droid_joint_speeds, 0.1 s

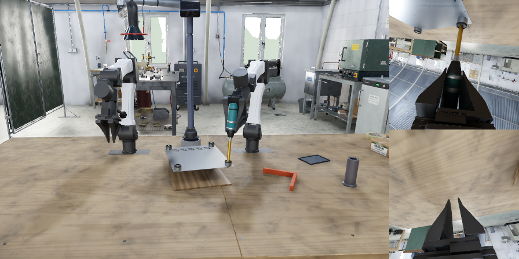R joints -6 -16 115 60 90 0, 305 -323 139, 37 -3 -93, 9 100 0, 18. L joints 26 -19 123 12 91 0, 408 134 206, 81 -38 -44, 42 91 0, 33. Camera 1451 -45 502, -96 4 -27, 4 100 0

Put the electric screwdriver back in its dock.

[0.00, 0.00, 0.00, 0.00, 0.00, 0.00, 0.76, 0.00, -0.25, 0.39, -0.39, 0.00, 0.00, 0.70]
